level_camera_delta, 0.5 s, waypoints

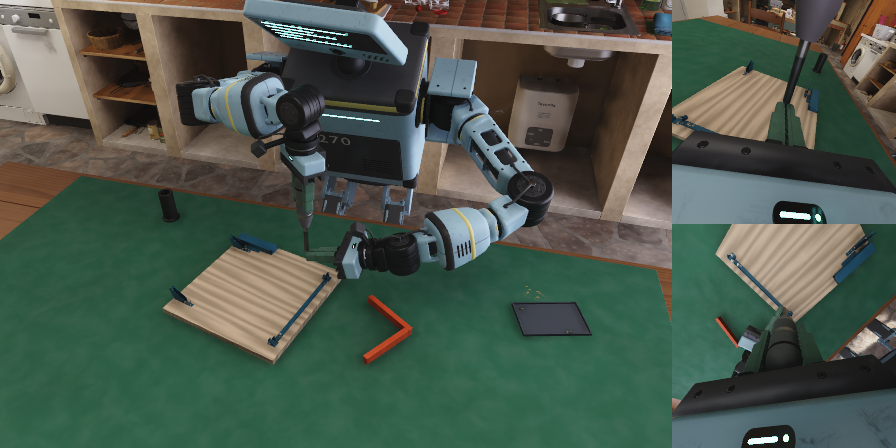R -76 623 904, -3 100 -1, -48 -1 88, 35. L -64 771 902, -93 23 27, 28 -1 96, 1. Base. Camera 889, -1 60 80, 100 1 0

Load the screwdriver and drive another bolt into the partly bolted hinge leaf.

R500499500500500500490 L500500500500500500514 B500500500
